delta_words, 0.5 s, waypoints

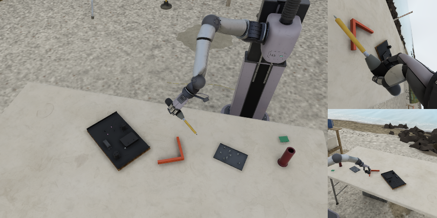R 50 990 843, -23 94 25, -71 1 -70, 25, tips 14 20 104, 18 58 105, 3 58 105, -11 59 102. Base. Camera 1125, -1 76 65, 100 1 0

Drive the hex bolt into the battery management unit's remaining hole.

R right 3 up 30 near 4 tipaway 27 ccw 7 tipleft 29 close 15t501535484i499476491m501488495r501495498 B500500500
